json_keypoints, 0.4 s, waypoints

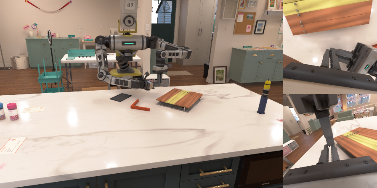R 357 181 98, -37 92 -15, 93 37 0, 10. L 359 193 121, 0 0 -100, 38 -93 0, 6. Base. Camera 1789 -300 559, -91 22 -34, 23 97 2
{"right": {"points": [401.1, 70.5, 116.4, 343.2, 175.1, 98.4, 370.6, 186.1, 98.5]}, "left": {"points": [358.9, 192.7, 240.9, 364.0, 180.6, 120.9, 354.2, 204.7, 120.9]}, "base": [0.0, 0.0, 0.000]}

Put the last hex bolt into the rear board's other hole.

{"right": {"points": [405.0, 50.8, 122.8, 347.1, 154.9, 102.1, 374.6, 166.0, 102.1]}, "left": {"points": [363.0, 200.9, 249.2, 367.0, 191.6, 129.2, 359.4, 210.1, 129.2]}}
